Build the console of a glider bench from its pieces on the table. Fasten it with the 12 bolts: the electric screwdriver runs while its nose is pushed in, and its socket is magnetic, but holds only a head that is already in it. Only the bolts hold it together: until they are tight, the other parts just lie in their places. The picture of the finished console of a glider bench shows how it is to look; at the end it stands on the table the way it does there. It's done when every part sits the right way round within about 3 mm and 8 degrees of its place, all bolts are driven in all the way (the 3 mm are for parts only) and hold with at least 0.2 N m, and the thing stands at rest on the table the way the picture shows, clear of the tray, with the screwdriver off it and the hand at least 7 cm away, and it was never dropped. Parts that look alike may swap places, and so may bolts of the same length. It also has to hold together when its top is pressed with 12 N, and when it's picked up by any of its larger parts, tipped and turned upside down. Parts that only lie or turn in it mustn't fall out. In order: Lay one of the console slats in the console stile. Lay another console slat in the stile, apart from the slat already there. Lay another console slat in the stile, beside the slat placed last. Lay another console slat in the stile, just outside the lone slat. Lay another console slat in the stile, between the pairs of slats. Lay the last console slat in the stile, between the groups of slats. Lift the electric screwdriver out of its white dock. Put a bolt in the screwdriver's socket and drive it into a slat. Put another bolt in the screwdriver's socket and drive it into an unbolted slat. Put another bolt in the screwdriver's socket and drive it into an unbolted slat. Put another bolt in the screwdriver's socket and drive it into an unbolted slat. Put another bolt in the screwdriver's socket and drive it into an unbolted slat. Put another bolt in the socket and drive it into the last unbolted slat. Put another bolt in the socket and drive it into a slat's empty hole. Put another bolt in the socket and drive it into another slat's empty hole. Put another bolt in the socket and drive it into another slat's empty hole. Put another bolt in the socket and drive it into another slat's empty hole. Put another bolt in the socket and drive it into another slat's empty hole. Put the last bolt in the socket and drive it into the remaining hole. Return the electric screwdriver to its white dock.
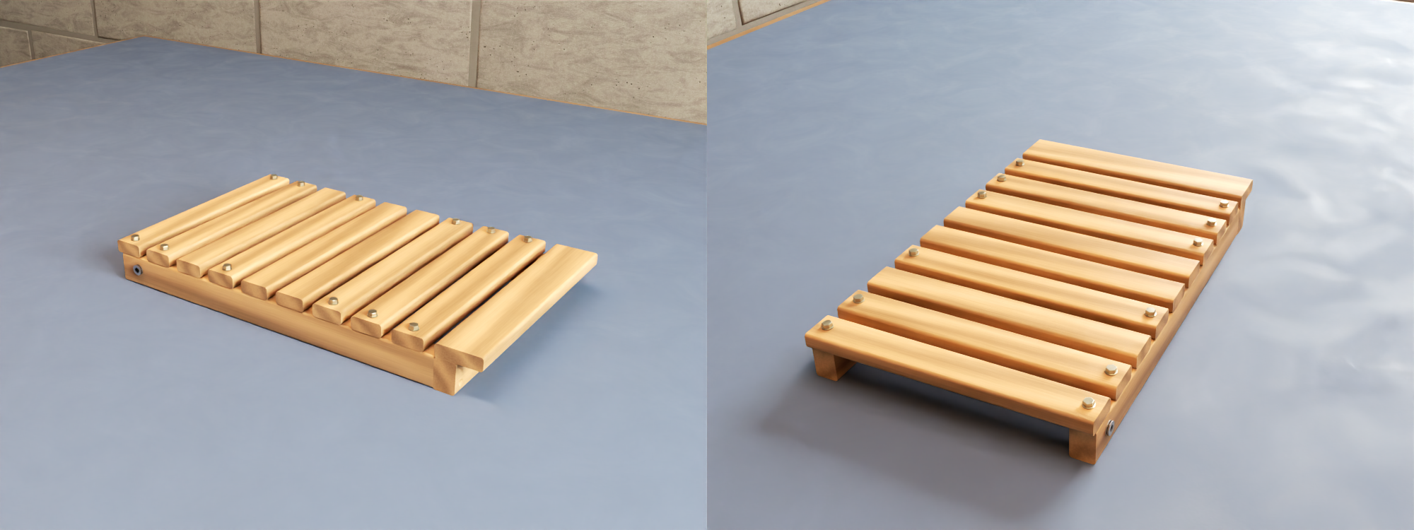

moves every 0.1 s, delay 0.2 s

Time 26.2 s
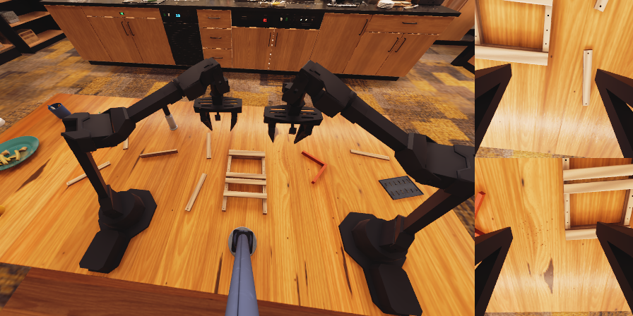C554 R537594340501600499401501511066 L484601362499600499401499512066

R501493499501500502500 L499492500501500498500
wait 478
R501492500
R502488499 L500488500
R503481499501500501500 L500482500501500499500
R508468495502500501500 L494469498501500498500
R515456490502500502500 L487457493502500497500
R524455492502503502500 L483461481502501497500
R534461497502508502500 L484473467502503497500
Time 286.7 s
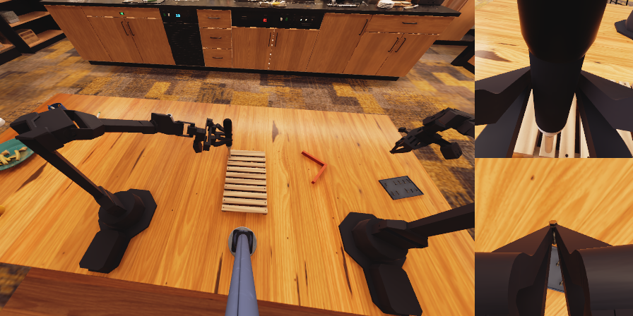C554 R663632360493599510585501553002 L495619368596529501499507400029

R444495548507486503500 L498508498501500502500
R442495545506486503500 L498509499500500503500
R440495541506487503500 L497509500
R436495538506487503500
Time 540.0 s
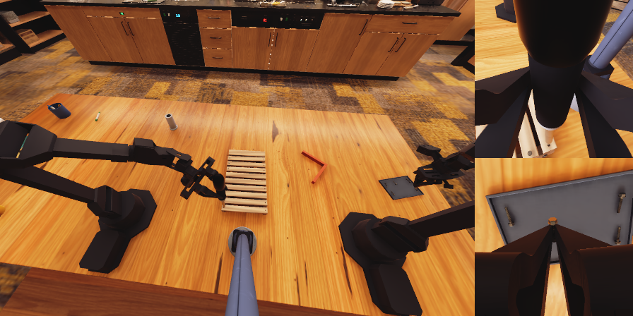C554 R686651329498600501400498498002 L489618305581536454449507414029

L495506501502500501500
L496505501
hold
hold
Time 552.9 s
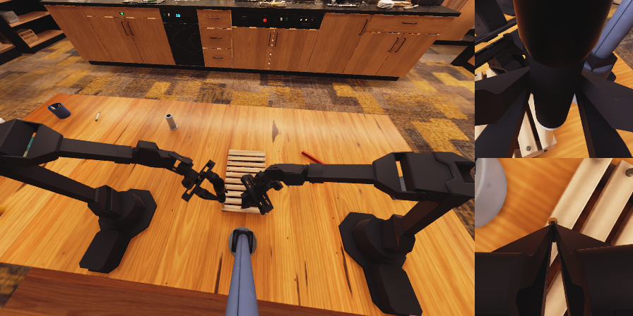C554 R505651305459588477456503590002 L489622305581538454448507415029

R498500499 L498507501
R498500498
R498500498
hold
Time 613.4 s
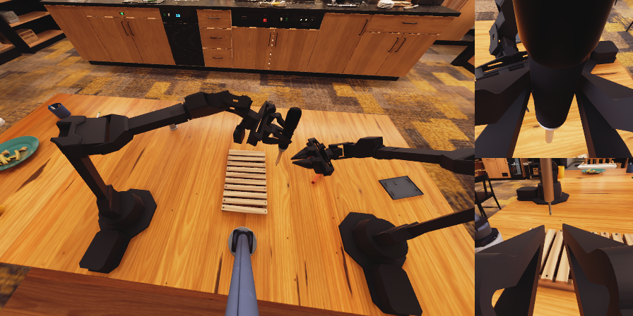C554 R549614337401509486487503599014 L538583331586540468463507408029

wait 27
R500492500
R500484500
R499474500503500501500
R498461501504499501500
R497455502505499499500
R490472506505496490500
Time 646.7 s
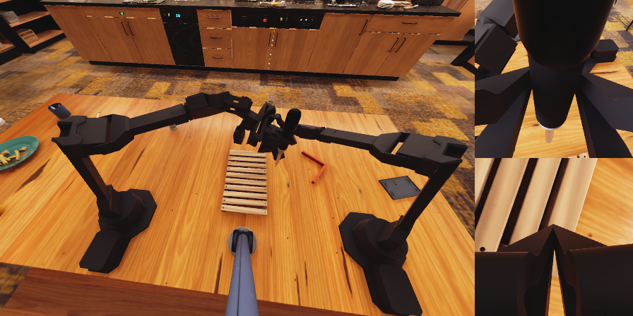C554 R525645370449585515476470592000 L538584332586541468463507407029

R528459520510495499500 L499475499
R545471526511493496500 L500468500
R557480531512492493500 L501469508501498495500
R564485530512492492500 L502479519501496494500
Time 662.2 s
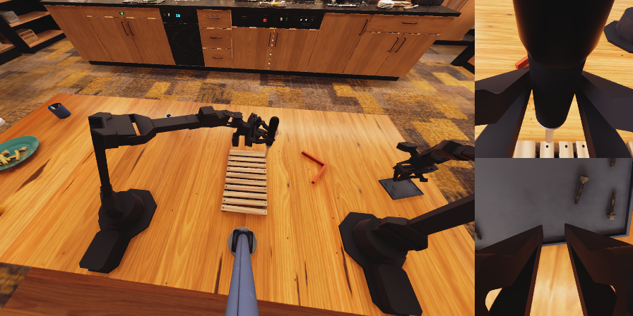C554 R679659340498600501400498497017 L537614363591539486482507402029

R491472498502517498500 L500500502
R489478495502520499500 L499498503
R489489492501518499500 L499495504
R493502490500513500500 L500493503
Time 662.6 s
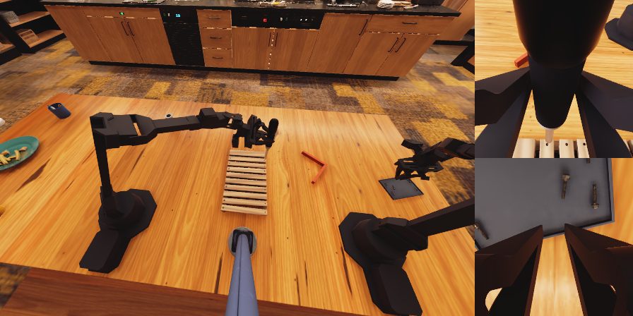C554 R677654339498600502401498512017 L536617363591540486482507402029

R497512491 L501492503
R501514493 L501492502
R502513494
R502510495 L501492501
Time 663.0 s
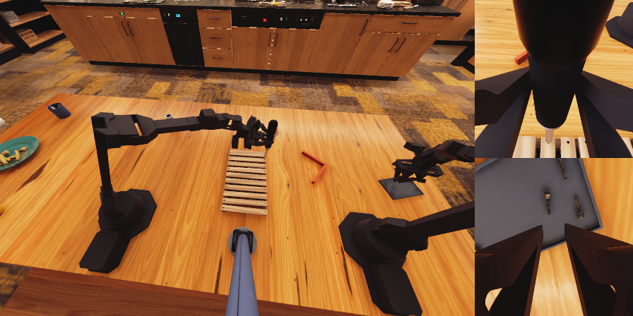C554 R674655336498600501403498525017 L536619363591540486482507402029

R501506497
R501504498500500500500
R501503499 L501489501
L501482501501500496500
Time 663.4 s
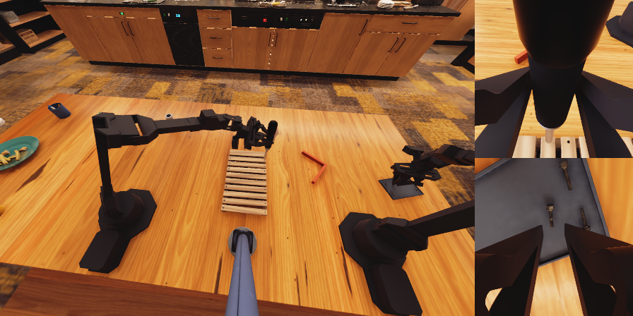C554 R675658334498600501403498526017 L536619363591540486482507402029

L501476501502500495500
R502497502501500499500 L501475501
R502495503
hold
hold
R503495503502500498500
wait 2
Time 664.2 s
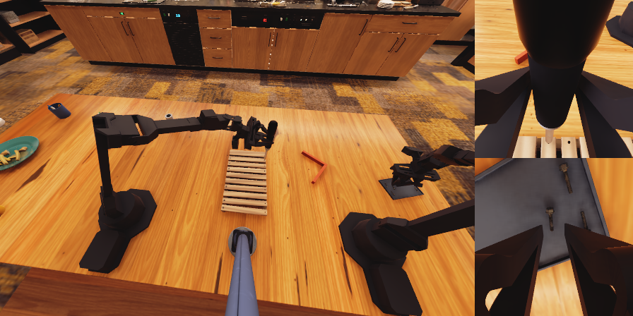C554 R675659334498600501403498526017 L536619363591539486482507402029

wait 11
R502495502501500499492
R502499501 L501481501501500496500
R501503498 L501488501500500497500
R501507497500500500500 L501491501
R501508496 L501493500
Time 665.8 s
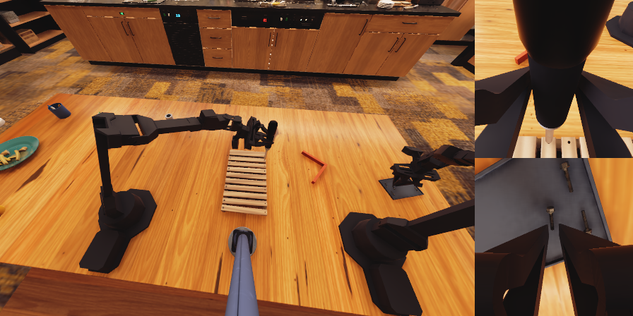C554 R675659334498600501403498526008 L536619363591539486482507402029

R501507497500500500500 L501493500
R501505498
L501491500
R501501500501500499492 L502492499501500498500
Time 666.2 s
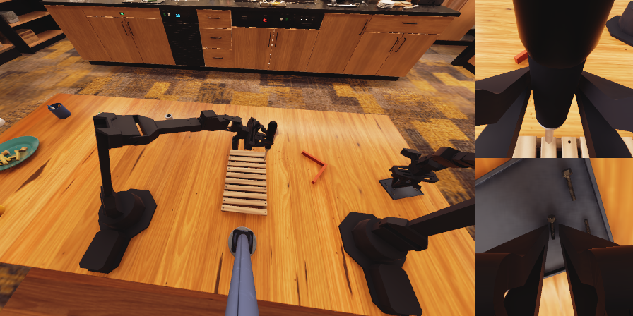C554 R675662333498600501403498526008 L536620363591539486482507402029

R502499501 L502495498501500499500
R503497502 L501497498
R504496501501500498500 L501500497501500500500
L501504496501501501500
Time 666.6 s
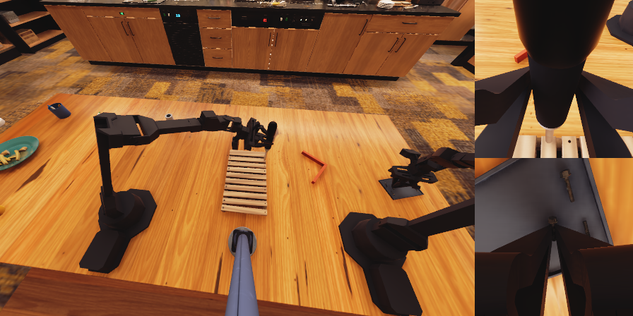C554 R674662333498600501403498525002 L536621363591539486482507402029

L501504496
L501504496
R505489502502500498500
R506480504 L500504497
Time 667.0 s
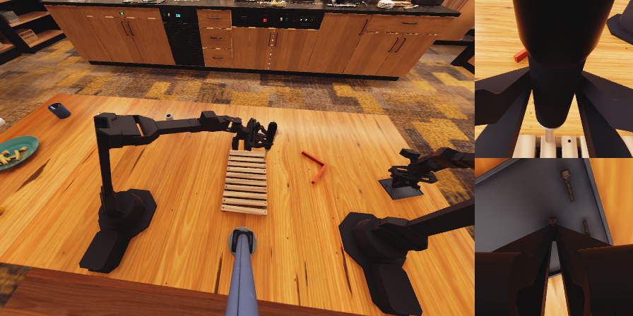C554 R674662333498600501403498525002 L536621363591539486482507402029

R506470504
R506462506503500497500
R505463505
R504467503
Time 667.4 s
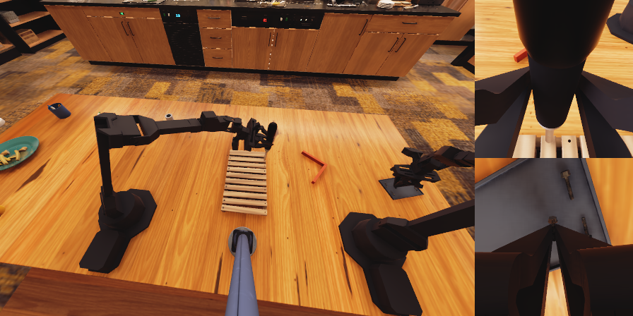C554 R674658333498600501403497525002 L536621363591539486481508402029

R502476502502500498500 L500504497
R502485501
R502491502502500499500
L500504497
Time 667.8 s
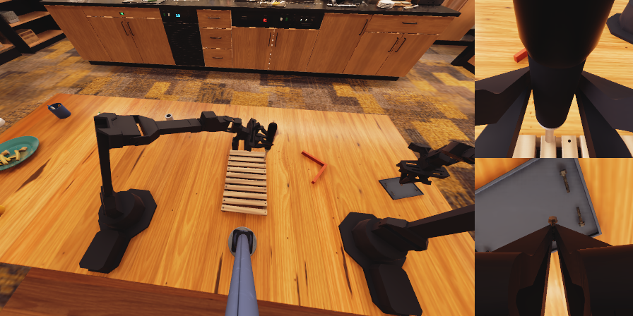C554 R674651333498600501403498525002 L536621363591539486481508402029

L499503497
L498502498
R503493502 L497502499
L497502500
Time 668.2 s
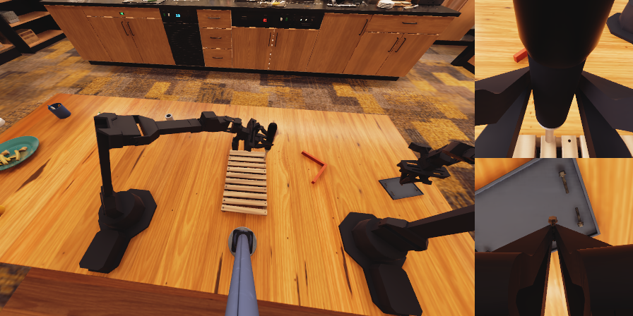C554 R674651333498600501403497525002 L536621363591539486481508402029

hold
L497502501
L497504501499499501500
L497506501
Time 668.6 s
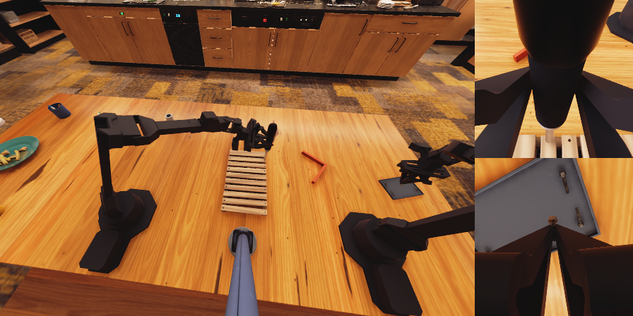C554 R674651333498600501403497525002 L536622363591539486481509402029

L498507501499499502500
hold
hold
hold
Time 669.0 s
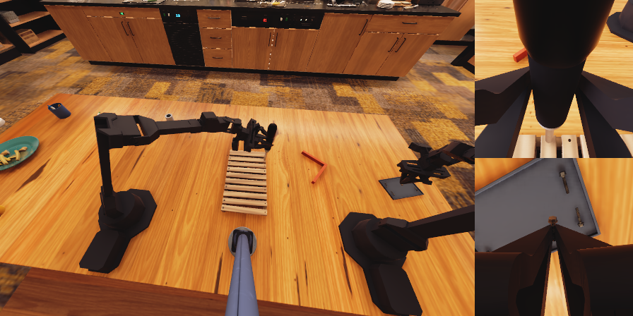C554 R674651333498600501403497525002 L536622363591539486481509402029

L498506502
hold
L497507502
hold
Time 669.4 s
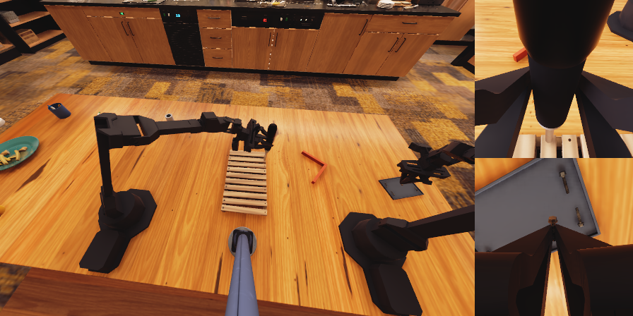C554 R674651333498600501403497525002 L536622363591539486481509402029

hold
hold
hold
hold
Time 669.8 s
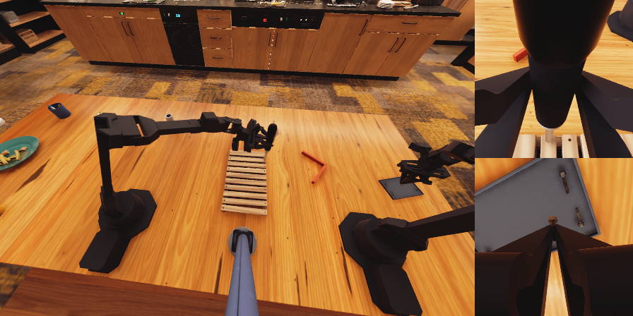C554 R674651333498600501403497525002 L536622362591539486481509402029

L497507502
hold
hold
L497508502
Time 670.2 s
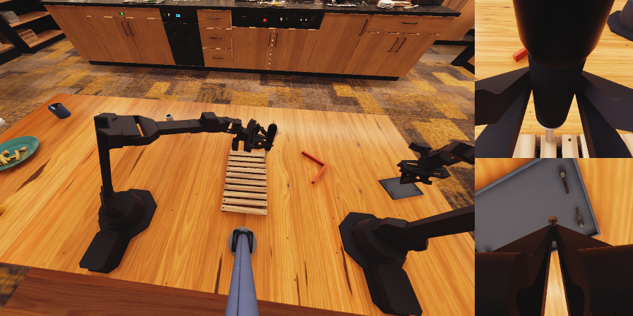C554 R674651333498600501403497525002 L536622362591539486481509402029

hold
hold
L498508502
hold
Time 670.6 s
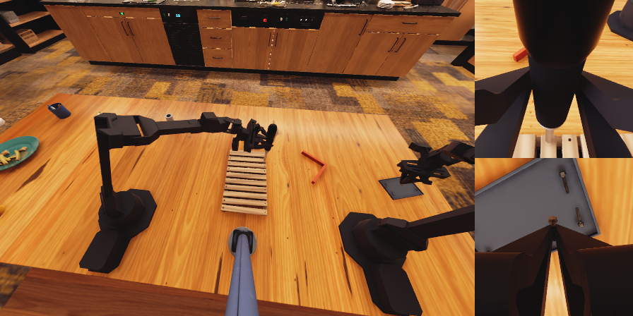C554 R674651333498600501403497525002 L536622362591539486481509402029

L498508502
hold
hold
hold
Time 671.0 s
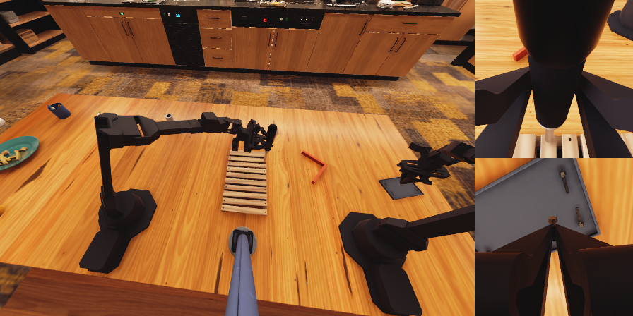C554 R674651333498600501403497525002 L536622362591539486481509402029

hold
hold
hold
hold
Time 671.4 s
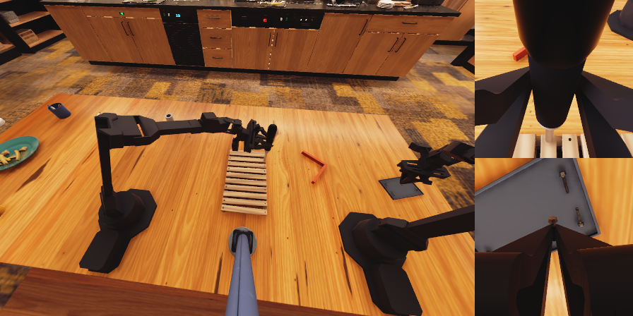C554 R674651333498600501403497525002 L536623363591539486481509402029

hold
hold
hold
hold
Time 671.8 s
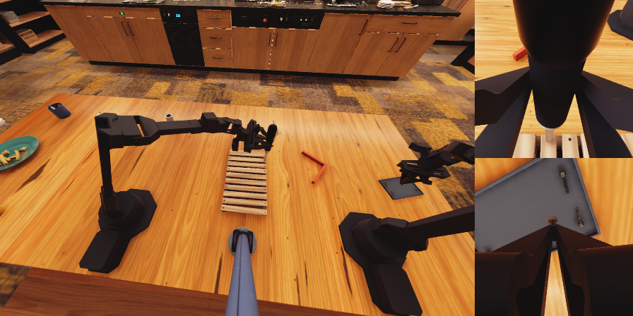C554 R674651333498600501403497525002 L536623363591540486481509402029

hold
hold
hold
hold
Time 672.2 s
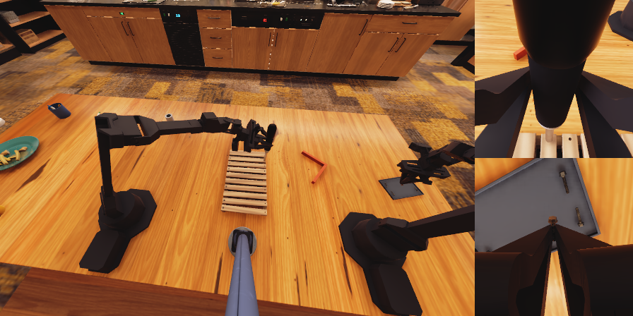C554 R674651333498600501403497525002 L536623363591540486482508402029

hold
hold
hold
hold
hold
L498506500
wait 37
R503488503
R503479504502500498500
R503466505503500497500
R503455505
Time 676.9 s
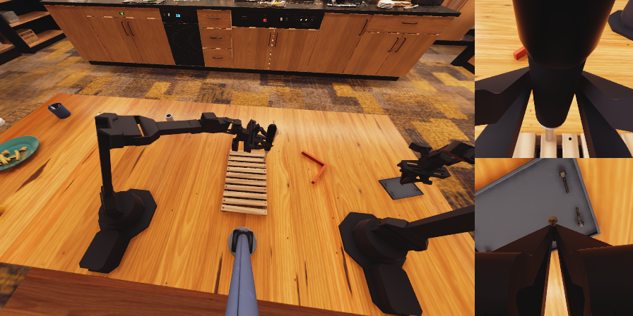C554 R674651332497600501403497525002 L536623363591540486481508402029

R498450509505504497500
R490449515506510499500
R480458523509519501500
R471470529512526503500
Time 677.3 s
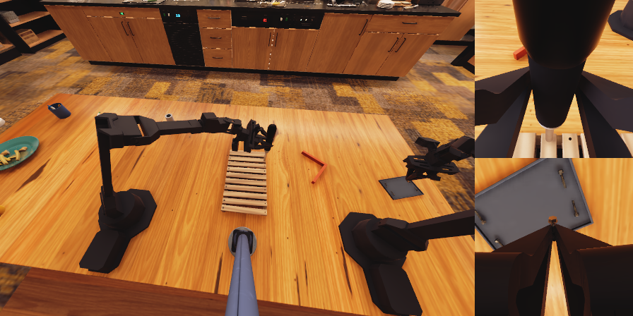C554 R674642333498600502403498526002 L536623363591540486481508402029

R465480532513531505500
R462486532514533507500
R460490530513534509500
R461492529512534510500
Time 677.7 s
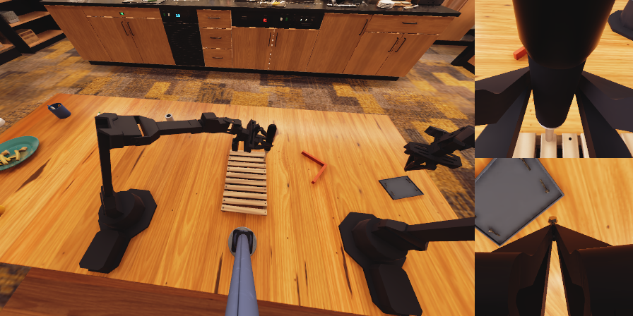C554 R666633340496599511414491550002 L536623363591540486481508402029

R461493527511533512500
R460494525510533514500
R459494523509533515500
R457494522508533517500
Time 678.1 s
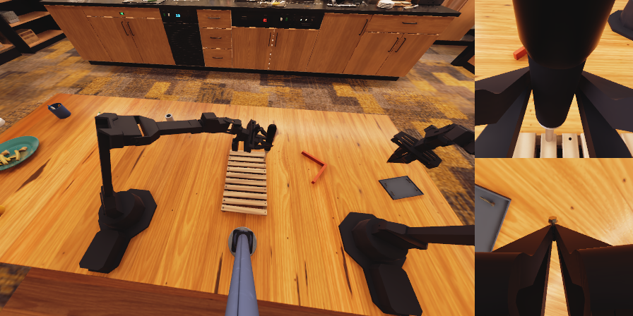C554 R654632349492597524442476578002 L536623363591540486481508402029

R454494520507532518500
R450494519506530520500
R444494516504528521500
R438494513503526522500
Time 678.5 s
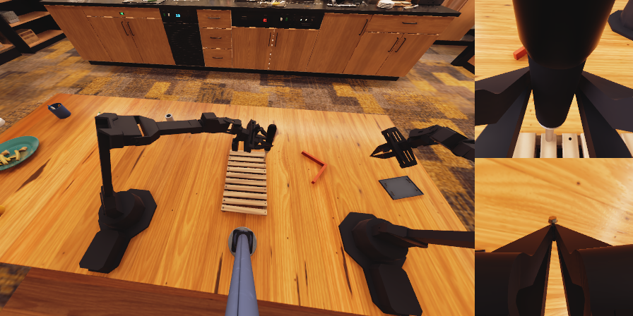C554 R641632356485593535482463591002 L536623363591540486481508402029

R432494508501520521500
R429494503500513519500
R428494497500503515500
R429493492500495510500
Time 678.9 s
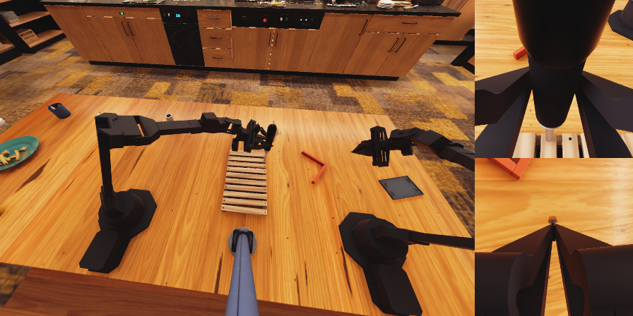C554 R622633360475588541520463591002 L536623363591540486481508402029

R431493486501487506500
R432493480502481503500
R434493474502478502500
R436492469502477502500
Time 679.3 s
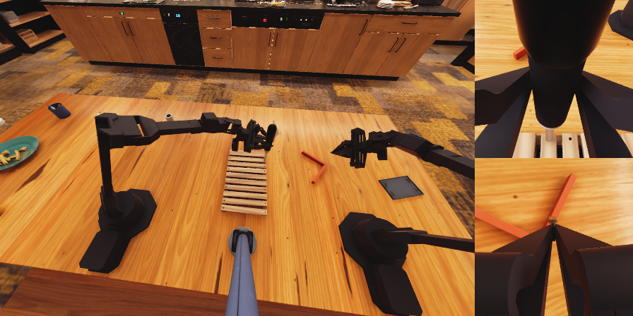C554 R599633358463585538524469592002 L536623363591540486481508402029

R438492464502477501500
R440493460502476501500
R442494457502476501500
R444495456502475501500
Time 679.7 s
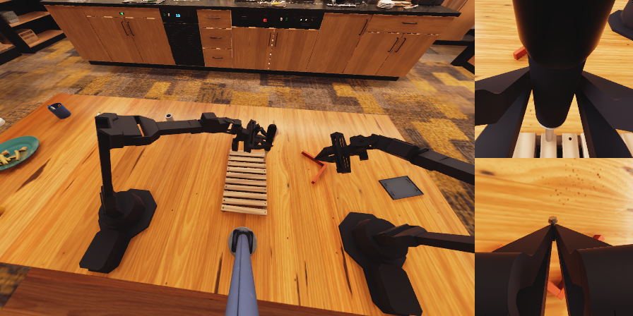C554 R579632349454584528500469595002 L536623363591540486481508402029

R443495460502477501500
R438496468501478501500
R433498481501482502500
R429502495502486502500
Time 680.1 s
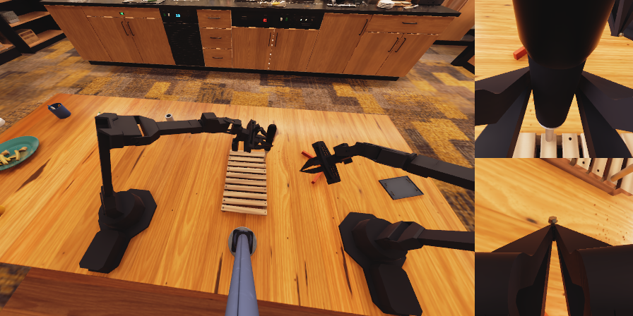C554 R561632334448584515475469592002 L536623363591540486481508402029

R428507505502491502500
R429512510502494502500 L498505500
R435517511502496502500
R444520511502496502500
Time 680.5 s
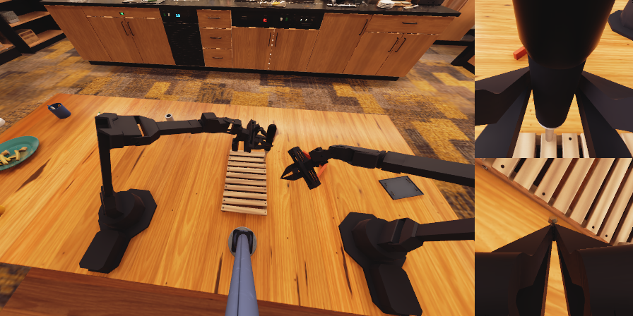C554 R540634329446584505459469586002 L536623363591540486481508402029

R460523510501498502500
R479525510500499501500
R492522510
R497515510501501501500
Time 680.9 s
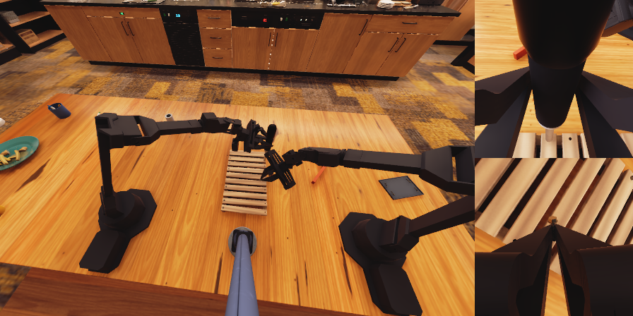C554 R523642332446584503455469583002 L536623363591540486481508402029

R499509509
R500506507
R500504505
R500502504
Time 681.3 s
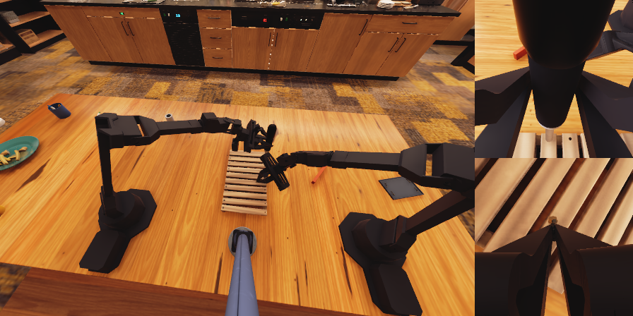C554 R521649334447584502454469583002 L536623363591540486481508402029

R500501504
hold
R500500503
hold
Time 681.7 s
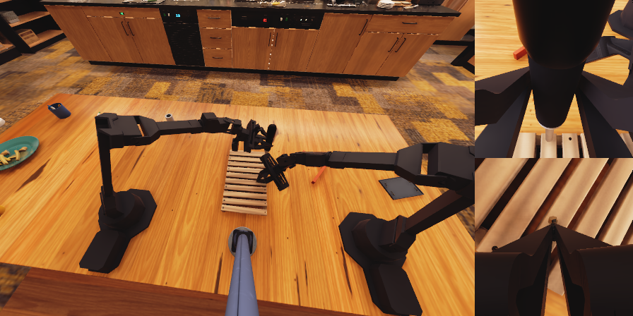C554 R521651335447584503454469583002 L536623363591540486481508402029

R499499503
R499499503
R499499503
R499499503
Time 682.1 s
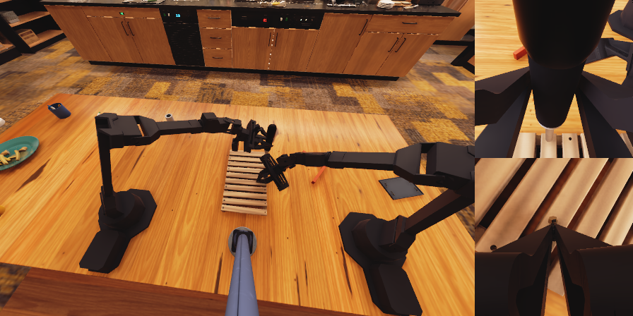C554 R522652335447584503455469583002 L536623363591540486481508402029

hold
R499498503
R500499502
R500500501
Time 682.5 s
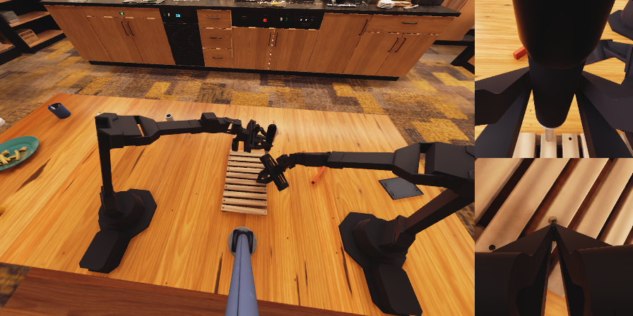C554 R522652335447584503454469583002 L536623363591540486481508402029

R501501500500500500500
R502502499
R502502498
hold
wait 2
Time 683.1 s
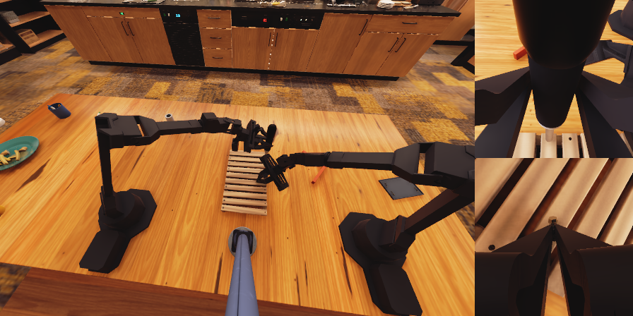C554 R522653335446584503455468583002 L536623363591540486481508402029

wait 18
L499496500500499500500
L500482501501500498500
L500467500502500496500
L500452500503500494500
L500444500504500493500
L499435501
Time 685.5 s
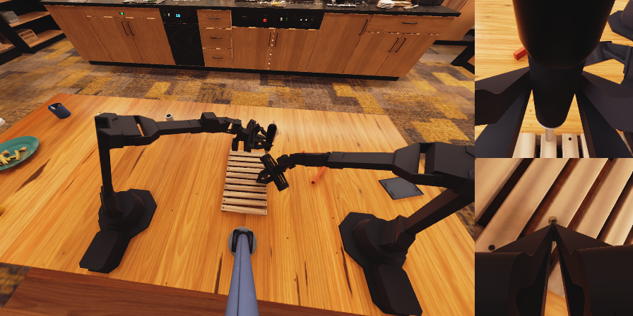C554 R522653335446584503455468584002 L536622363591540486482508402029

L499427501
L499420501
R500492499500499500500 L499419497
R497475501501500502500 L499430494505502493500
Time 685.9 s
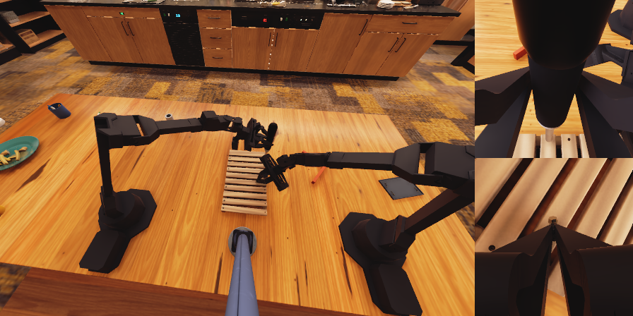C554 R521653335446584503455468584002 L536620363590541486482506402029

R501464496498499504500 L500438489
R509458489493499507500 L501440484504503494500
R517458480486499511500 L502440480504504493500
R525465470478500515500 L502441478
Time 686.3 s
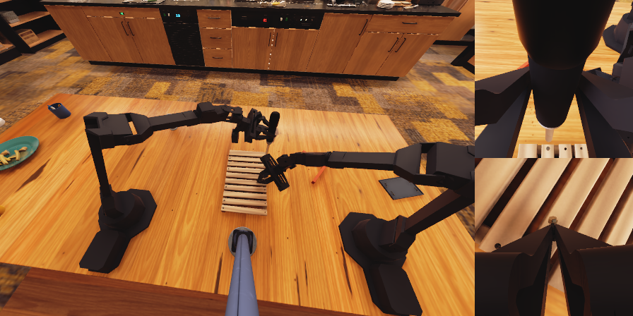C554 R522651334447585501455471584002 L536608363591540486481508402029

R525469467473500520500 L501442478504504493500
R519469469471501525500 L500442478504504493500
R513470479472504529500 L499442478504504493500
R508472490473508531500 L499443478503504493500
